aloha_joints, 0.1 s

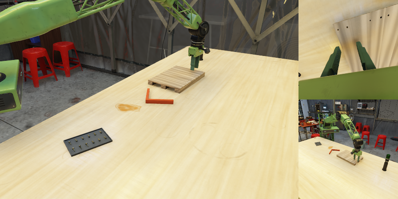R joints -9 69 56 0 55 -109, 1109 162 41, -1 0 -100, -88 -47 1, 45. Torso joints 688. Base. Camera 288 -919 506, 38 80 -45, 90 -43 0
[-0.154, 1.206, 0.981, -0.005, 0.959, -1.907, 0.44, 0.688, 0.000, 0.000, 0.000]

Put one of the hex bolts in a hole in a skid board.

[-0.154, 1.204, 0.981, -0.005, 0.963, -1.907, 0.44, 0.688, 0.000, 0.000, 0.000]
